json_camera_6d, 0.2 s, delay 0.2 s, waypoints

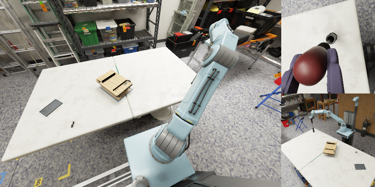R 554 -305 714, 44 43 79, 32 74 -58, 34. Base. Camera 713, 0 -62 -78
{"arm": {"position": [0.554, -0.305, 0.714], "rotation": [0.836, -0.515, -0.192, 0.324, 0.744, -0.585], "gripper": 0.034}, "base": [0.000, 0.000, 0.000]}

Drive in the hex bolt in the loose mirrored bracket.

{"arm": {"position": [0.474, -0.312, 0.706], "rotation": [0.923, -0.191, -0.333, 0.015, 0.885, -0.466], "gripper": 0.026}, "base": [0.000, 0.001, 0.000]}
